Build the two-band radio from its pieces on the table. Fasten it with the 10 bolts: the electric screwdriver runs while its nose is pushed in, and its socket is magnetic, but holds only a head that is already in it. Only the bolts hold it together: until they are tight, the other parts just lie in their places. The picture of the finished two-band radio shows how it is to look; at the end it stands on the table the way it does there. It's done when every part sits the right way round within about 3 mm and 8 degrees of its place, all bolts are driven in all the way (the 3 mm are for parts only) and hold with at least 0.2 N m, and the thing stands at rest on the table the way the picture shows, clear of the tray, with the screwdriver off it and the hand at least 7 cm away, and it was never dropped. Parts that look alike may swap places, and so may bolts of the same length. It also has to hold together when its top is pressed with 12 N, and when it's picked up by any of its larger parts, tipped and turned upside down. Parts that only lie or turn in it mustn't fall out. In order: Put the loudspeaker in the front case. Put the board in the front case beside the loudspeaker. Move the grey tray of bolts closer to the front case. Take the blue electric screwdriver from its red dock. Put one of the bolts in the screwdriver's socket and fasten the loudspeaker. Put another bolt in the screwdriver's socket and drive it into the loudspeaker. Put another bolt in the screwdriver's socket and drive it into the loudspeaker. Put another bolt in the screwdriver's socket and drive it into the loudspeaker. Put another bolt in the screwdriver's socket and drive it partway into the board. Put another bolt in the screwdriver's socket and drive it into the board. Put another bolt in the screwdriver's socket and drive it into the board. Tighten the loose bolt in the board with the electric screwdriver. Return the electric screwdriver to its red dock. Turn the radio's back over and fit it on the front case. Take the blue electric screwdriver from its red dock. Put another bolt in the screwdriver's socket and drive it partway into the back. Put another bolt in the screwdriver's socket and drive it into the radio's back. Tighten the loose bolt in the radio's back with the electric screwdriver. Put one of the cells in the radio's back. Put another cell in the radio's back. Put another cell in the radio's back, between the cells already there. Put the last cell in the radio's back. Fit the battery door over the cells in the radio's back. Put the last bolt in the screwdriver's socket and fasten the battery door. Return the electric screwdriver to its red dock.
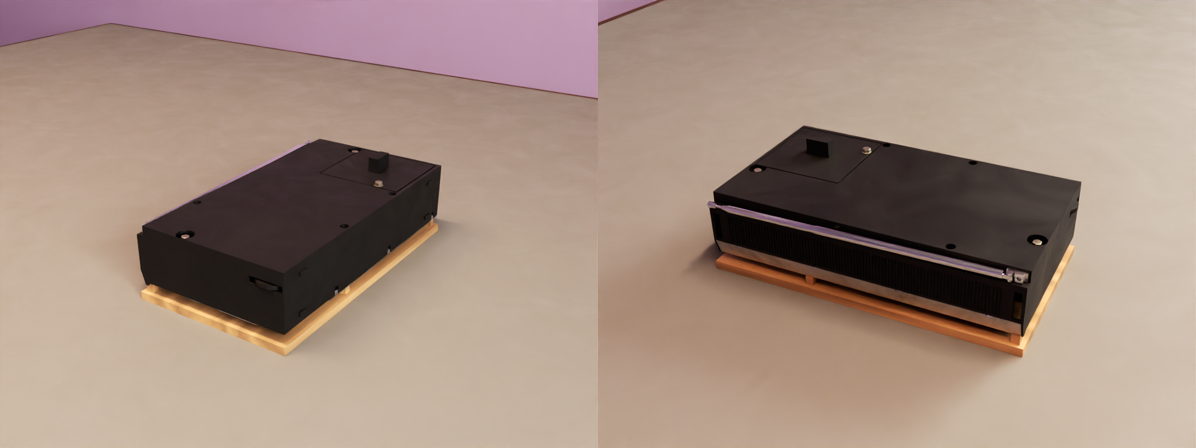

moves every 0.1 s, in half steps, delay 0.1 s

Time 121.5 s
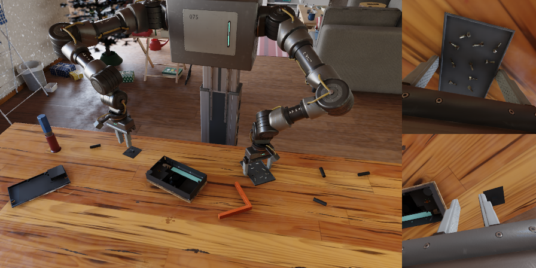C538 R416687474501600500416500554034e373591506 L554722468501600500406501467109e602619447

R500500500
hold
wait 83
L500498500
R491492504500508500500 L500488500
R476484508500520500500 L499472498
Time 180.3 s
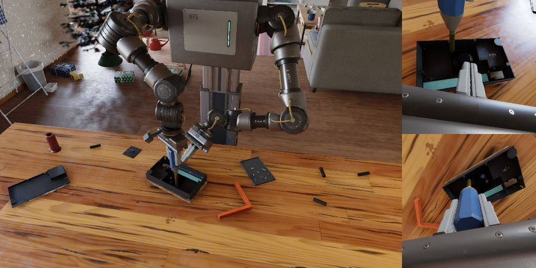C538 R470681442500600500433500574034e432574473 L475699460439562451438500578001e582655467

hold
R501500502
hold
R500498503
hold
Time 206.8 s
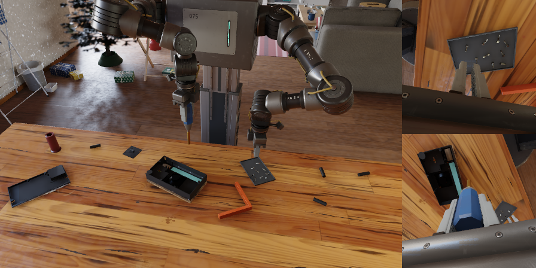C538 R482656475500600500552500586034e427561477 L553708478500600500495500400011e601616446

L506536508
L501518502
hold
hold
hold
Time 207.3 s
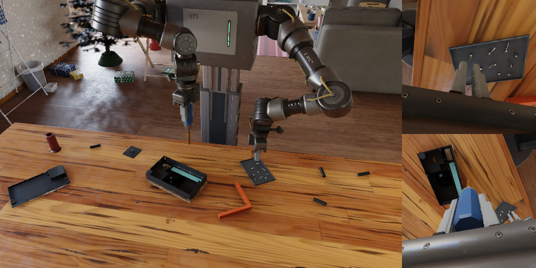C538 R482656475499600500552500586034e427561477 L554714479500600500495500400011e603621449

L500500500
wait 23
L500504500
L500516500
L499528498500498500500
L497534500
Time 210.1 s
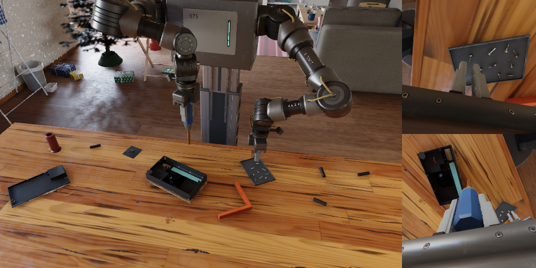C538 R482656475499600500552500586034e427561477 L554715479500600500495500400011e603622450

L498530501
L500520500e500508503
L500510500
L500506500
L501504502
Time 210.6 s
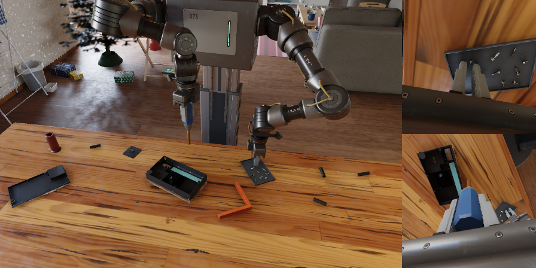C538 R482657475499600500552500586034e427562477 L554721479500600500496500400011e603626451

hold
hold
L501502502500500500496
hold
L501502502500500500496
L500502500500500500497
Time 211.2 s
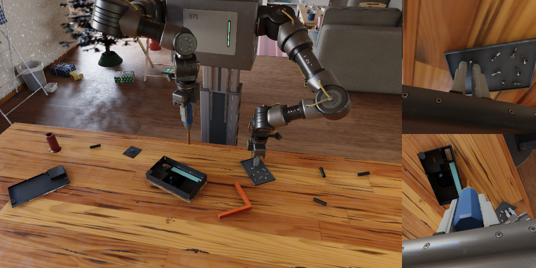C538 R482656475499600500552500586034e427562477 L554721479500600500496500400005e604626451

hold
hold
hold
L500502500500500500497
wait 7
R500500500 L500500500
R500504500 L500488500
R500508500 L496472501
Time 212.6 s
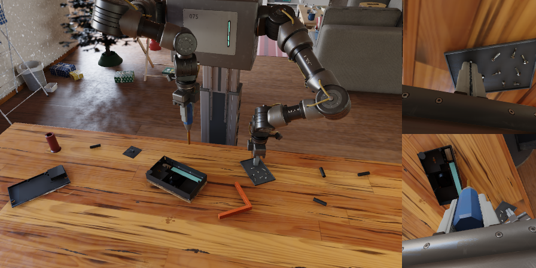C538 R482657475499600500552500586034e427562477 L554722479500600500496500400002e604626451

R498510501 L484446499500504500500
R498510501 L468434496499512506500
L452446495499538516500
L446470497499562526500
L449486498495574534500
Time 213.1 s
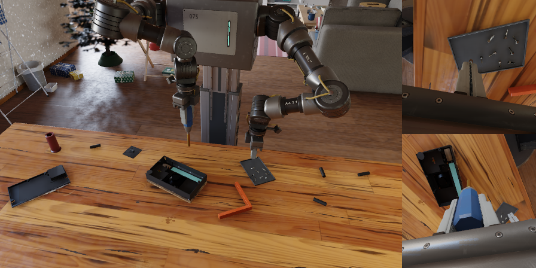C538 R481659475499600500552500586034e427564476 L548710478495600500485499401002e601620447

R504498502 L455492496491574536500e572504534
L459494495485574538500
L459496495481574539500
L458496496475572538500
L458496496473570537500
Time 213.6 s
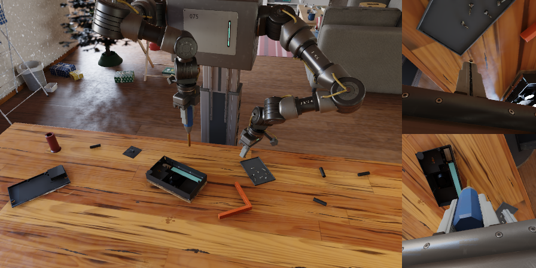C538 R482659476499600500552500586034e428564476 L537708478468595504431479430002e616621455

L459496498468570538500e540512535
L459494498465566540500
L459494498461564541500
L460492497457560539500
L459492495454558539500
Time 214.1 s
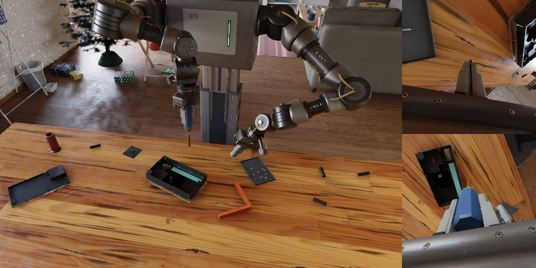C538 R482659476499600500552500586034e427564476 L527707477442581506419443488002e625625464

L459492495449556539500
L459492495448554540500
L462494498445550540500e495522511
L462494498441546541500
L462494498439542542500
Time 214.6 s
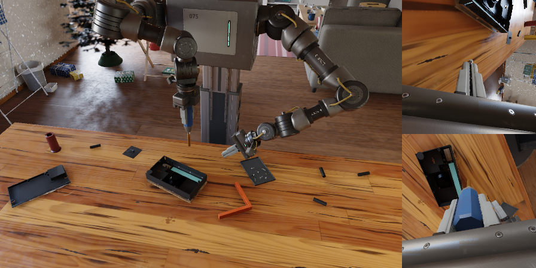C538 R482659476499600500552500586034e428564476 L516705476420559509455430555002e625631468

L465492496436536541500
L465492496435534540500
L463490497433530541500e472530503
L459488495433526541500
L450488496432520539500
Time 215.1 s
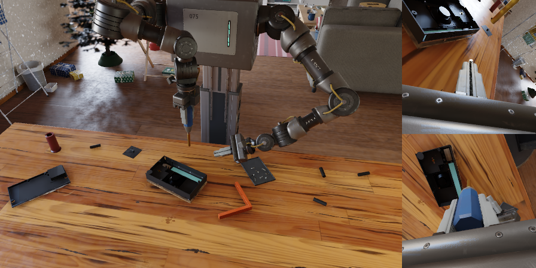C538 R482659476499600500552500586034e428564476 L507703475407535510495460591002e621638470

L442488498439516535500
L436490500462508523500
L434490504484502509500
L432488505497500502500
L436486504
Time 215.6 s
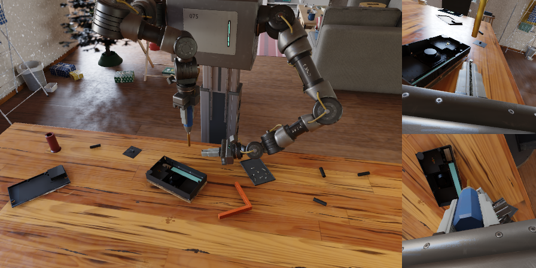C538 R482659476499600500552500586034e428564476 L493700475402516511511500599002e609646469

L449488505
L464490504
L482494503
hold
hold
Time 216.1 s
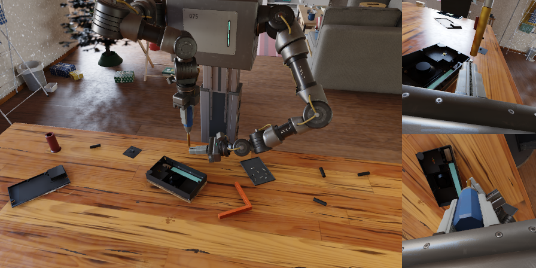C538 R482659476499600500552500586034e428564476 L482698475402516511511500599002e602649467

L500498500
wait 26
R500498500
R500504500
R502510499
R500508500
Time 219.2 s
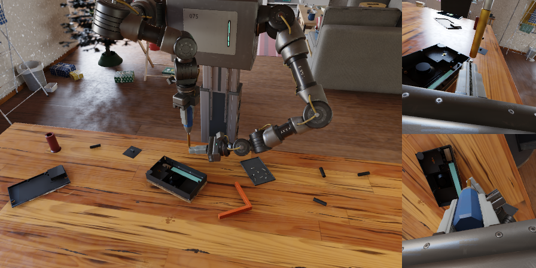C538 R482660475499600500552500586034e428564476 L482698475402516511511500599002e602649467

R500504500
hold
R500500500500498500500
R500498500500490500500
R502498499500480500500
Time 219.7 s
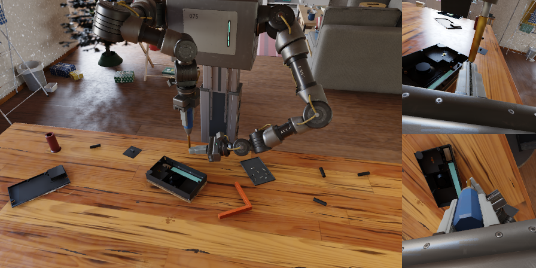C538 R482661475500600500550500587034e428566476 L482698475402516511511500599002e602649467

R501500502500476500500
R502500503500474500500
R500500503500476500500e504492502
R498500501500474500500
R497500500500474500500
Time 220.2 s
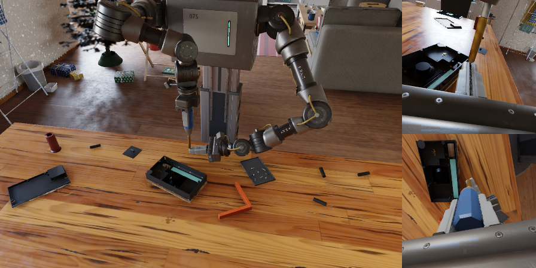C538 R482662475499600500532500595034e429565475 L482698476402516511511500599002e602649467

R499500498500474500500
R500500500500476500500
R501500502500476500500
R501500502500476500500
R501500502500474500500
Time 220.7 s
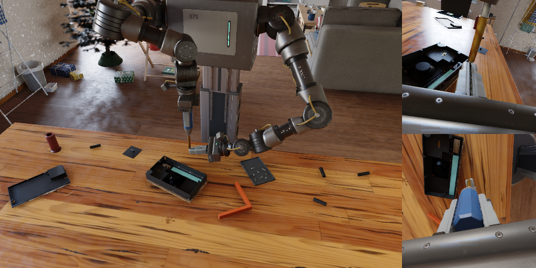C538 R482662475499600500511500599034e429564476 L482698475402517511511500599002e602649467

R500500503500474500500
R498500501500476500500
R498498501500478500500
R500498500500480500500
R501498502
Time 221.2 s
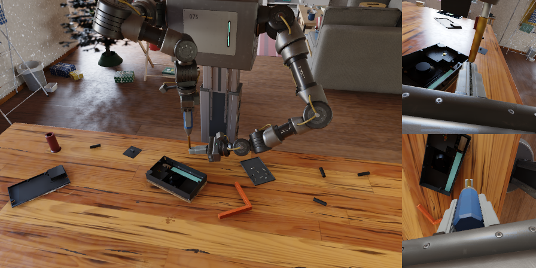C538 R482662475499600500490500599034e429564476 L482698475402516511511500599002e602649467

hold
hold
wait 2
R500500500500496500500
R501500502500486500500
R501500502500478500500
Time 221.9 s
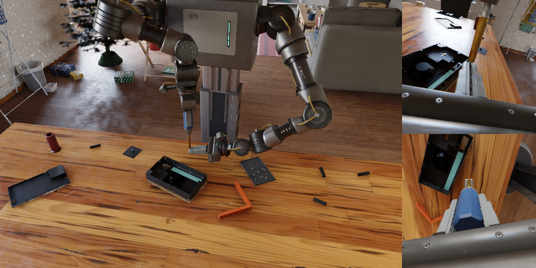C538 R482662475499600500486500599034e429563476 L482698475402516511511500599002e602649467

R500500500500474500500e503492500
R498500501502474499500
R500500500500476500500
R500500500500476500500
R500498500500476500500
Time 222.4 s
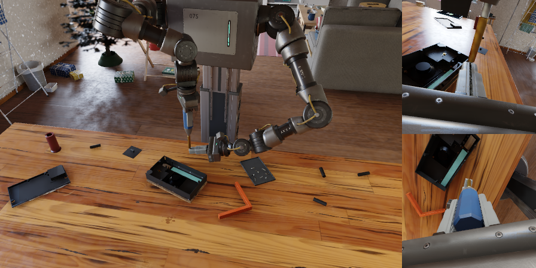C538 R482662475499600500466500594034e429562476 L482698475402517511511500599002e602649467

R501498502500476500500
R501498502500474500500
R501498502500474500500
R500498500502474499500
R500498500500476500500
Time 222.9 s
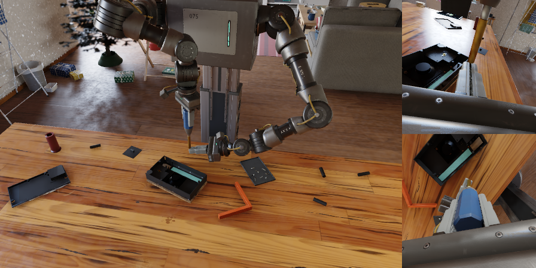C538 R482662475499600500444500583034e430562476 L482698475402516511511500599002e602649467

R500496500500478500500
R500496500500484500500
hold
hold
hold
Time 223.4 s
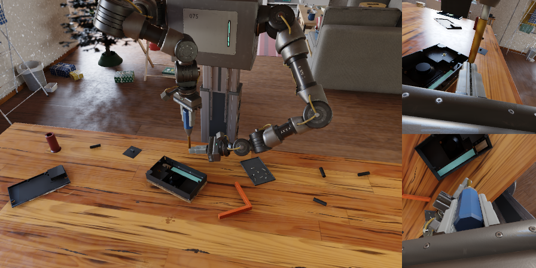C538 R482662475499600500434499575034e430562476 L482698475402516511511500599001e602649467

hold
hold
hold
hold
hold
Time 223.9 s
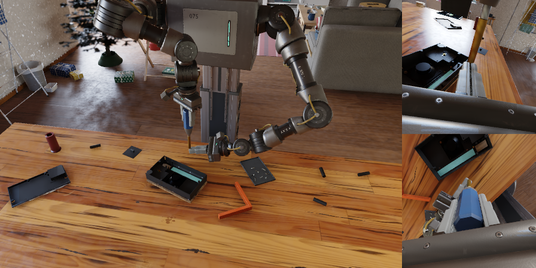C538 R482662475499600500434499575034e430562476 L482698475402516511511500599001e602649467

hold
hold
hold
L498502501500500500514
L498502501500500500508
hold
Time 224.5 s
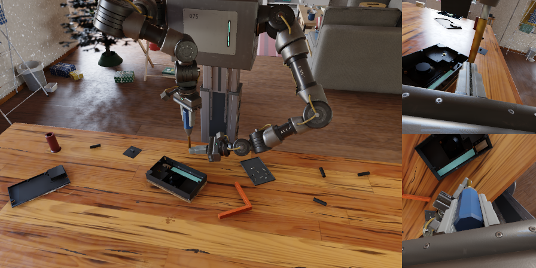C538 R482662475499600500434499575034e430562476 L482698475402516511511500599002e602649467

R500496500499498498500
L507498500
L519496499
L541492492
R501498502 L570486484e556464496
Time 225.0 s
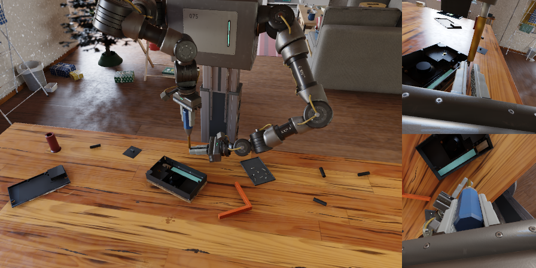C538 R482662475500600500433500574034e429562476 L483698475402516511511500599009e603648468

R496498498 L562486463496508491500
R487500489e491496504 L517494435492520476500
R467504472 L469502414487530462496
R443510452 L445512407485538456500
R432516443 L437512410484540455500
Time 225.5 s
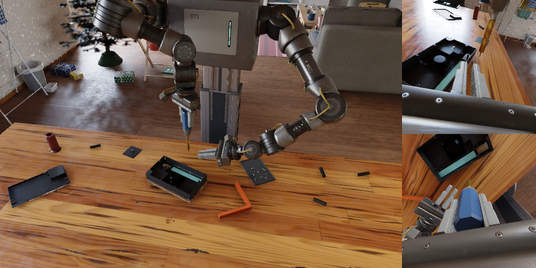C538 R480662473499600500433500574034e427562477 L491696464407530520522502598009e605635457

R436524445 L440512417485538456500
R453530460 L453506432489532464500
R472538476e488526497 L472504451492522476500
R489546488 L484502472497512485500
R496550495
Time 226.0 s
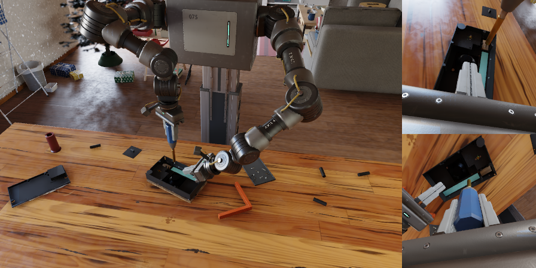C538 R466669462500600500433500574034e417567478 L478698445430559540550500587001e574618442

R500548500
R501538502
R500524500
hold
hold
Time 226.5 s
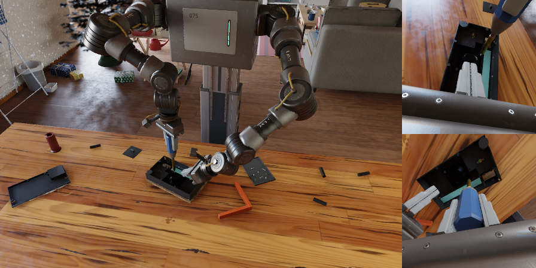C538 R466681461500600500433500574034e418576476 L477699444432561541551499586001e571616441

hold
hold
hold
hold
hold
hold
hold
R501498502
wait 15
R498498501
R498500501
R499502498
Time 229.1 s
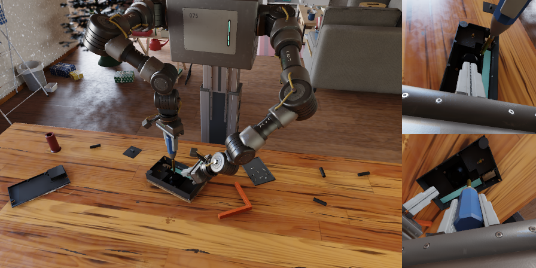C538 R465681461500600500433500574034e418576476 L477699444432561541551499586001e571617441

hold
R503500500
R502500503
R501500504
R497500502
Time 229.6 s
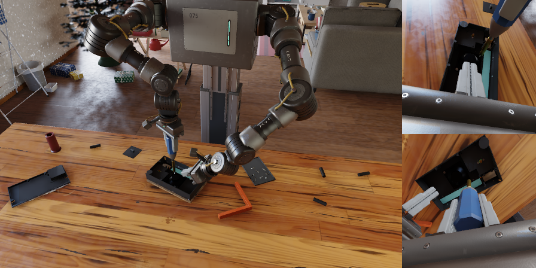C538 R466682461500600500433500574034e418577476 L477699444432561541551500586001e571616441

R496500498
R498500497
R503500498
hold
R502500503
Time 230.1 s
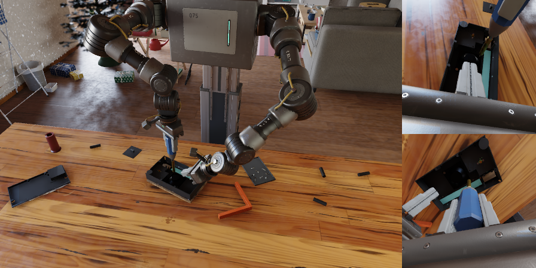C538 R466682461500600500433500574034e418577476 L477699444432561541551499586001e571617441

R498498504
R497498502
R497498500
R499498498
R500498500
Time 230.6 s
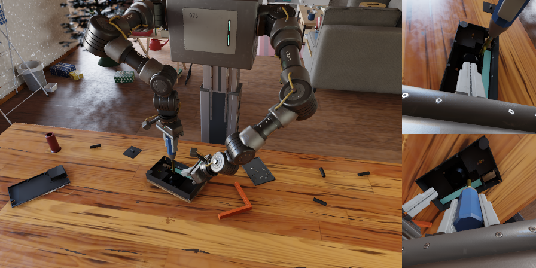C538 R465682461500600500433500574034e418577476 L477699444432561541551499586001e571616441

hold
hold
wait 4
R498500501
hold
R500500503
